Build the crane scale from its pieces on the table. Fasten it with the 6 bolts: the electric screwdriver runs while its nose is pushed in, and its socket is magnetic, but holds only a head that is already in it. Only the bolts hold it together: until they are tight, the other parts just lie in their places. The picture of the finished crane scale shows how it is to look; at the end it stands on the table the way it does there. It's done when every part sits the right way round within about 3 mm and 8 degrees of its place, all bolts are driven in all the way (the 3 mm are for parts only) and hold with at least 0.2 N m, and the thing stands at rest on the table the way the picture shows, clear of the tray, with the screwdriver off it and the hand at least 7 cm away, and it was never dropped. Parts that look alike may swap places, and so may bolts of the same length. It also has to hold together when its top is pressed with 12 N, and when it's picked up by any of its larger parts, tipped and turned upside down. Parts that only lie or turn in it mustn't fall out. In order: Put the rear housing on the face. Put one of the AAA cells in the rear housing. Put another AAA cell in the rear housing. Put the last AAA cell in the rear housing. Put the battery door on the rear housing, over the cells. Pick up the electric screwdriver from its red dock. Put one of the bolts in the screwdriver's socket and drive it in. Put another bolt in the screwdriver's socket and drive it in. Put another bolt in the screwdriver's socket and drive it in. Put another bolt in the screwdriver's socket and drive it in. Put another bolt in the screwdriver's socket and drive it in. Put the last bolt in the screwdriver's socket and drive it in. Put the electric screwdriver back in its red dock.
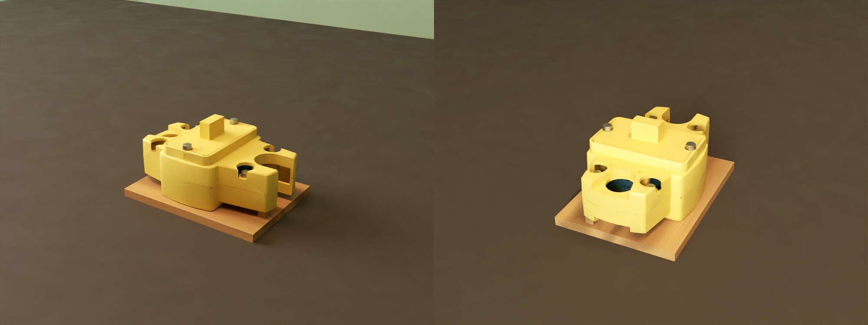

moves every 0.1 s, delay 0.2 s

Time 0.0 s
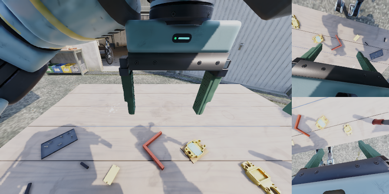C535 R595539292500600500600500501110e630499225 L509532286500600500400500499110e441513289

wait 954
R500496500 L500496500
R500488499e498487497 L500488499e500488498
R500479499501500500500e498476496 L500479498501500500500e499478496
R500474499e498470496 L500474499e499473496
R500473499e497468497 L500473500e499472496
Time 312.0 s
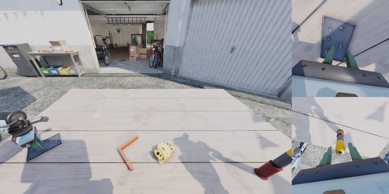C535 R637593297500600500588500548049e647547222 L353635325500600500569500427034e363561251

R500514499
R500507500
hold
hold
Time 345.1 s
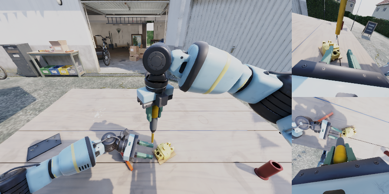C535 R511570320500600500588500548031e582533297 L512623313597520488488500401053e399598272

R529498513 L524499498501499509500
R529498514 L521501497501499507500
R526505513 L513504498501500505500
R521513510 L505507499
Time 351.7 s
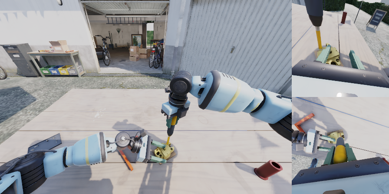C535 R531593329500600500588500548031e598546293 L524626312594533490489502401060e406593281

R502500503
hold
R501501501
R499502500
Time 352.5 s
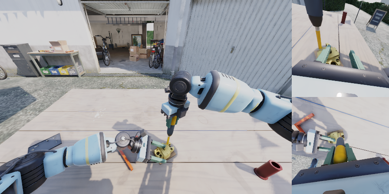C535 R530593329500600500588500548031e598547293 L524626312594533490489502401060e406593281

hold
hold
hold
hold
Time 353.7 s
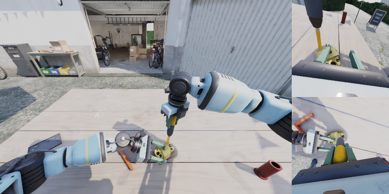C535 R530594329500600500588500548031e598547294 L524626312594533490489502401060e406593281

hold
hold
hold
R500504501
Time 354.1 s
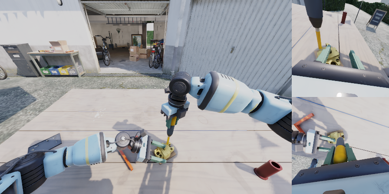C535 R530594329500600500588500548031e598547294 L524626312594533490489502401060e406593281

R500505501
hold
R500505500
hold
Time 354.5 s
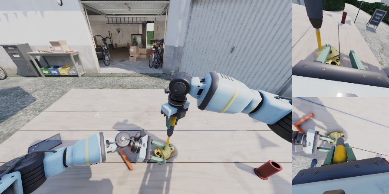C535 R530594329500600500588500548031e598547294 L524626312594533490489502401060e406593281

hold
hold
R500505501
hold
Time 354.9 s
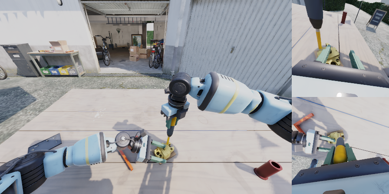C535 R530594329501600500588499548031e598547294 L524626312594533490489502401060e406593281

hold
hold
R500505501
hold
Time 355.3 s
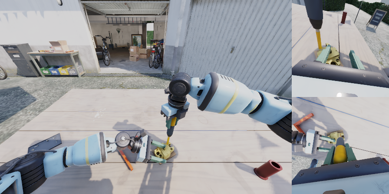C535 R530594329501600500588499548031e598547294 L524626312594533490489502401060e406593281

R500505501
R500505501
hold
R500505501
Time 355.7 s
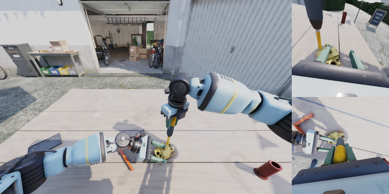C535 R530595329500600500588499548031e598548294 L524626312594533490489502401060e406593281

hold
R500505501e501499500
hold
R500505501
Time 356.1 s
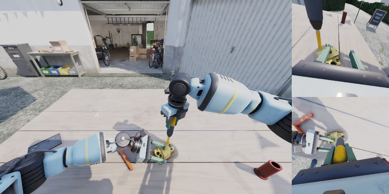C535 R530595329501600500588499548031e598547294 L524626312594533490489502401060e406593281

hold
hold
hold
R500505501
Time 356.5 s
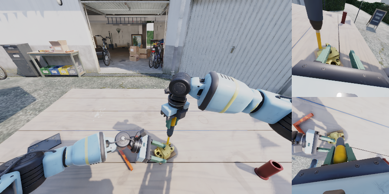C535 R530594329501600500588499548031e598546293 L524625312594533490489502401060e406592281

hold
hold
hold
hold
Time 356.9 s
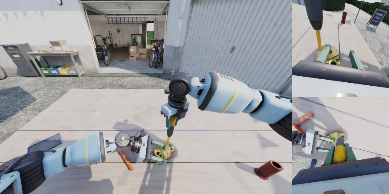C535 R530594329501600500588499548031e598546293 L524625312594533490489502401060e406592281

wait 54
R500500501
R500494501
R500484501
R500471501
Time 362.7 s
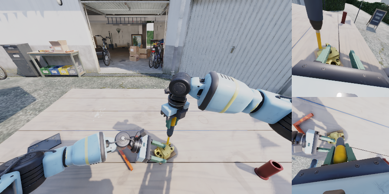C535 R530593329501600500588499548031e598546293 L524625312594533490489502401060e406592281

R500464500
R500464500 L499506499
R500465500e496480499 L499502499
R500467501 L497497500
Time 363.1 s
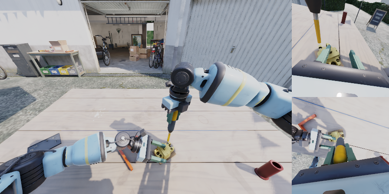C535 R530582329500600500588500548031e597540293 L524625312594533490489502401060e406592281

R500475500e497483498 L488492502499498502500
R500485499 L476489503499497503503e477483500
R499491500e499491499 L463489507500493504500
L453493508500489506494
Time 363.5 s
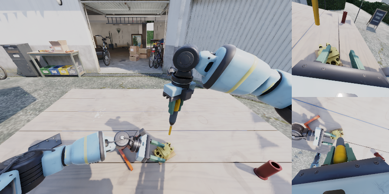C535 R530571330500600501588500548031e595535293 L520625313593535491490501400061e401589281

L448487512500486508500
L447496509498484510500e460455490
L450495511499484510500
L453497510498484509500
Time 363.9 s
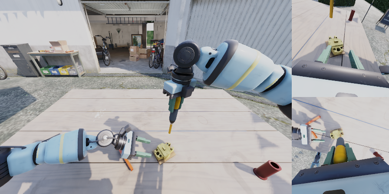C535 R530570330500600500588500548031e596534293 L500621317589544507508500400057e384573276

L456496510498484508496e480461487
L458499508497485508500e481477483
Re501498499 L460500508496485508500e481494478
L455501509495483510500
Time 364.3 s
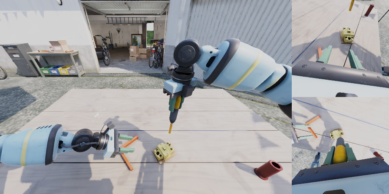C535 R530569329500600500588500548031e595533293 L479618321578556527532500405053e373556270

L448500511495480511496
L444502511493478510500
L442502511492477510500
L442502509491477510500
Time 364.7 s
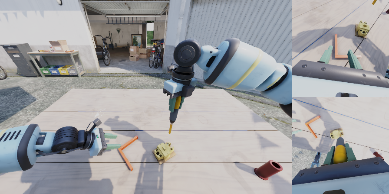C535 R530569329500600500588500548031e595532292 L458618325560569542557500418049e365555258

L442503508490477509496e492492485
L442504509489477508500
L443504508488476508500
L443504508488476507500
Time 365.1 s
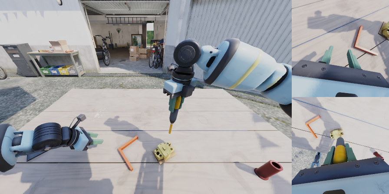C535 R530568329500600500588500548031e595532292 L432619328534582547582499443045e361552249

L443504507487476505495e499494498
L442505506486476504500
L444505506486476503500
L445507505486475502500
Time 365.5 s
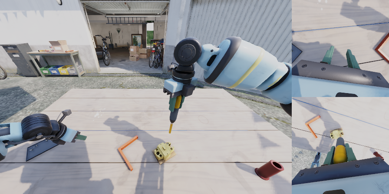C535 R530568329500600500588500548031e595532292 L407620331510592538597499476040e360550248

L445508506486475501496
L447511505486476499500
L450514505486476498500e510501520
L457516504488479498500
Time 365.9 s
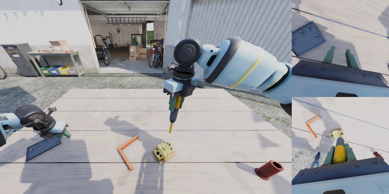C535 R530568329500600500588500548031e595532292 L383623333498598519599499514036e362550252

L465517503491483498500
L476517501494488498500
L487515501497494499503
L495510501499498500500
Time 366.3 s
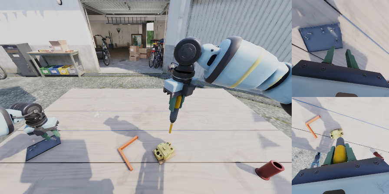C535 R530567329500600500588500548031e595532292 L365630334499600502591500542036e367553260

L499504500500499500496
hold
hold
hold
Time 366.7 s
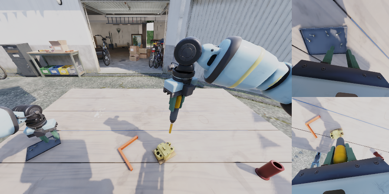C535 R530567329500600500588500548031e595532292 L363633335500600500589500545035e368554262

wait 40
L500501500500500500485
L500503500
L500505500
L500505500500500500489
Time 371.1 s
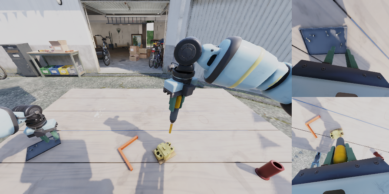C535 R530568329500600500588500548031e595532292 L363634335500600500589500545020e368554262

L500506500
L500506500
L500505500
L500505500
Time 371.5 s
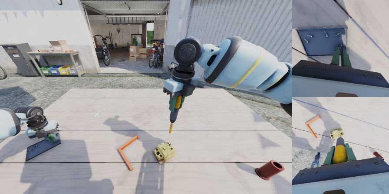C535 R530568329500600500588500548031e595532292 L363637335500600500589500545008e368555262

L500506500
L500505500
L500504500
L500504500
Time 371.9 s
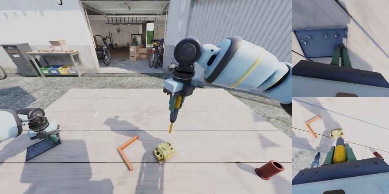C535 R530568329500600500588500548031e595532292 L363639335500600500589500545008e369556263

L500504500
L500504500
L500500500
hold
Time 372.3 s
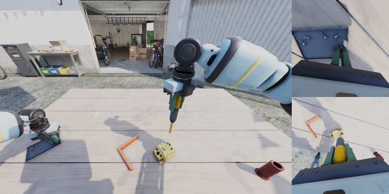C535 R530568329500600500588500548031e595532292 L363640335500600500589500545008e369557263

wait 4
L500500500500500500492
hold
hold
hold
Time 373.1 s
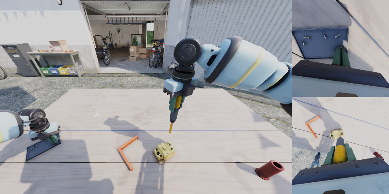C535 R530568329500600500588500548031e595532292 L363640335500600500589500545002e369557263

hold
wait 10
R496499498 L499495500
R490499495 L500489500
R478499491 L505481500502503501500
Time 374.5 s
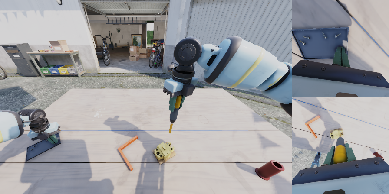C535 R530568329500600500588500548031e595532292 L363640335500600500589500545002e369557263

R467499486 L512476498504508502500
R458501482 L524476497509515503500
R454503480 L537479497514522504500
R456506480e468497507 L547484497517527504500
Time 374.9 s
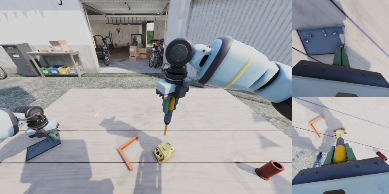C535 R519568324500600500588499548031e586531295 L367631334498600505593500538002e365552257

R463509483 L552488497519529502500
R476511489 L555491496519530499500
R487512494 L557494495519530497500
R495506498 L558495495519530495500
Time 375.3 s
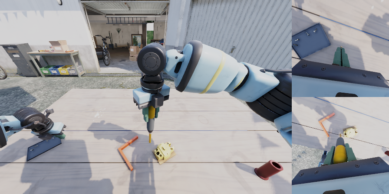C535 R501572316500600500588499548031e574532298 L388626334500595532600500498002e360552247

R499502499 L559496494519530493500
L559496493518529491500
L558497492516528490500
L551498492513525489500e502503508
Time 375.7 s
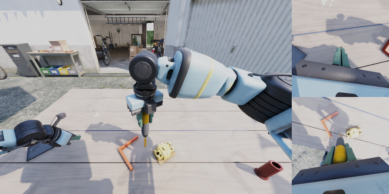C535 R499575315500600500588500548031e573533298 L413623332527581552589500454002e358554242

Re500498500 L545499493510522490500
L540499494508519491500e505507512
L537499494507518491500
L535503492506517491500e505525507
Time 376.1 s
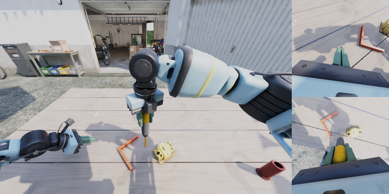C535 R499574315500600500588500548031e574531298 L435621328557565550566500425002e360555246

L534499493506516491500
L540500490505518489500
L549498489506521487500
L555500487506523485500
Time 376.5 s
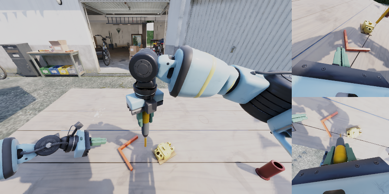C535 R499573315500600500588500548031e574532298 L451621325576552538545500411002e363566250

L556501486504523484500
L555501486503522485500
R500499500 L555501486502520487500
L550502488500516489500
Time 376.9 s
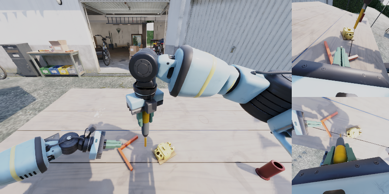C535 R499573315500600500588500548031e574532298 L475621319594531512512499401002e375585259

L544503490500512492500
L535502493500508495500e528511515
L524502495500504498500
L513502498
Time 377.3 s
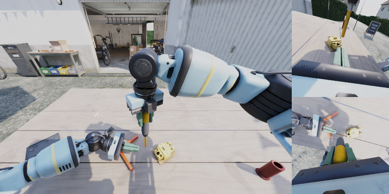C535 R499574315500600500588500548031e573532298 L495622314598516490490500401002e390595267

hold
hold
hold
hold
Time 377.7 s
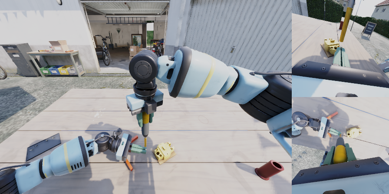C535 R499574315500600500588500548031e574532298 L500623314598515488488500401002e392596269

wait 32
R500501499
R501503498
R501504497
R501504497
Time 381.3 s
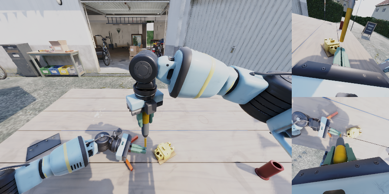C535 R500575315500600500588500548031e574533298 L500623314598515488488500401002e392596269

R501504498
R501505499
R500505499
R500504499
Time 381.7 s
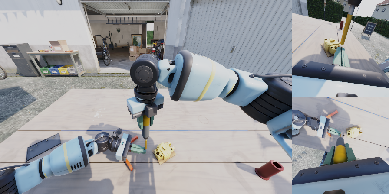C535 R500577314500600500588500548031e575534298 L500623314598515488488500401002e392596269

R500503500
R500503500
R500503500
R500503500
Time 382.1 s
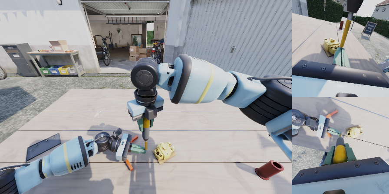C535 R500579314500600500588500548031e575535298 L500623314598515488488500401002e392596269

R500503500
R500504500
R500504500 L501497500
R500504500
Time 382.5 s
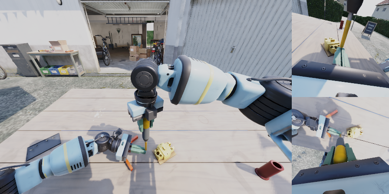C535 R500580314500600500588500548031e575536299 L500624314598516488488500401002e392596269

R500504500
R500505500
R501505499
R501505499
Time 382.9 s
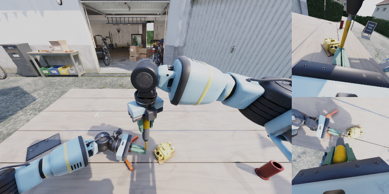C535 R500581314500600500588499548031e575536299 L500623314598516488488500401002e392596269

R500505500
R500506500
R500498500 L500499500500500500500
hold
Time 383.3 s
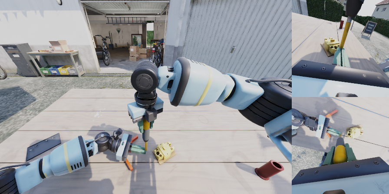C535 R500582314501600500587499549031e575536299 L500624314598516488488500401002e393596269

hold
hold
hold
hold
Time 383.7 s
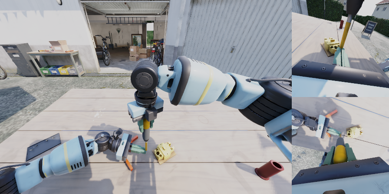C535 R500581314501600500588499548031e575536299 L500624314598516488488500401001e392595269

hold
hold
hold
hold
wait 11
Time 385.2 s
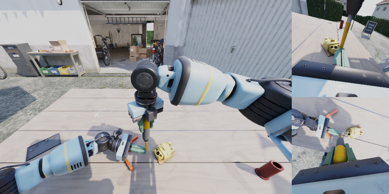C535 R500581314501600500588499548031e575536299 L500624314598516488488500401001e392595269

L500500500500500499514
L500500500500500499513
hold
R500500499 L500500500
R500496500 L499501500500500501504
R500491500
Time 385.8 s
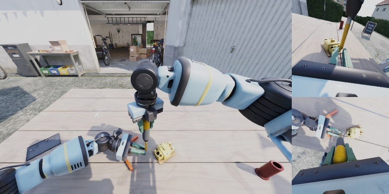C535 R500581314500600500588500548031e575536299 L501623314598515488488501401014e393596269

R501483500 L499500500500500500507
R502475500 L503500499500500501500
R508474500 L510499498500500503509
R518481498 L519498498501500504500
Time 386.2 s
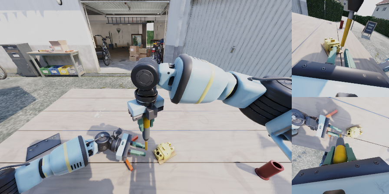C535 R500576314500600500588500548031e575533298 L500623314598516488488500401025e393595269

R528490498 L524498498501500505510
R532496497 L527498497500501506500
R530502497e529502493 L527498497501501506509
R524511497 L527498497501500506500
